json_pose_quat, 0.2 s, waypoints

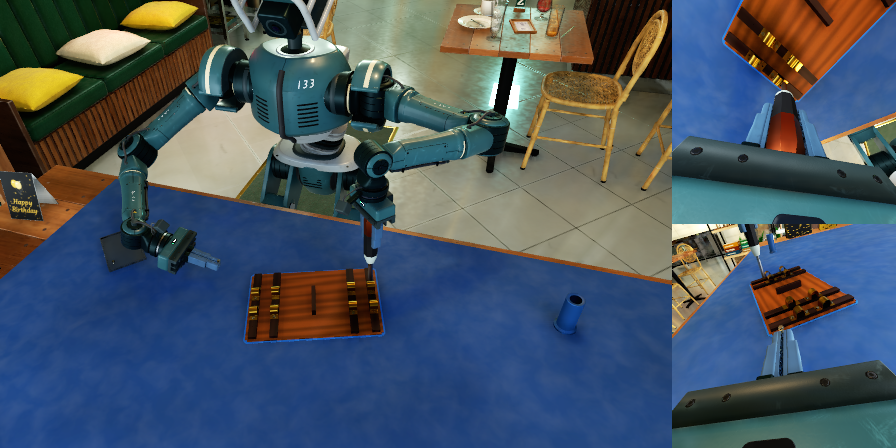R 489 -58 822, -8 95 -30, 99 10 3, 2. L 394 308 919, 0 0 -100, -67 -75 0, 31. Base. Camera 1201 518 1663, -72 -26 -64, -32 95 -3
{"right": {"position": [0.489, -0.058, 0.822], "rotation": [0.430, -0.536, -0.603, -0.405], "gripper": 0.002}, "left": {"position": [0.394, 0.308, 0.919], "rotation": [0.001, -0.934, 0.357, 0.000], "gripper": 0.031}, "base": [0.000, 0.000, 0.000]}

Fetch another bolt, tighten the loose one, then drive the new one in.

{"right": {"position": [0.490, -0.058, 0.822], "gripper": 0.000}, "left": {"position": [0.394, 0.308, 0.916], "rotation": [0.000, -0.934, 0.357, -0.001], "gripper": 0.000}}
